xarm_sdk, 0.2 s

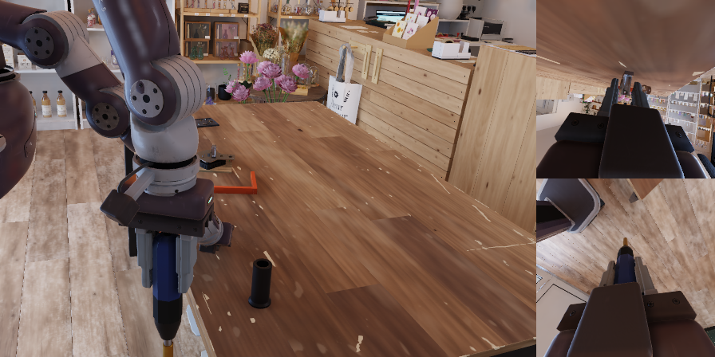R 299 -404 1072, 0 0 -100, 86 -50 0, 33. L 521 116 791, 39 70 -60, -87 49 1, 26. Base. Camera 204 -903 1426, 36 84 -40, 93 -36 7
right.set_servo_cartesian([299.1, -404.1, 1071.6, -180.0, -0.2, 59.8])
right.set_gripper_position(295)
left.set_servo_cartesian([520.6, 115.7, 791.2, 179.1, 52.8, -120.1])
left.set_gripper_position(235)
base.move(0.0, 0.0, 0.0)

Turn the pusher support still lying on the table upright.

right.set_servo_cartesian([299.5, -403.7, 1072.6, -180.2, -0.1, 59.8])
right.set_gripper_position(203)
left.set_servo_cartesian([520.7, 115.7, 791.8, 179.0, 52.7, -120.2])
base.move(0.1, 0.0, 0.0)
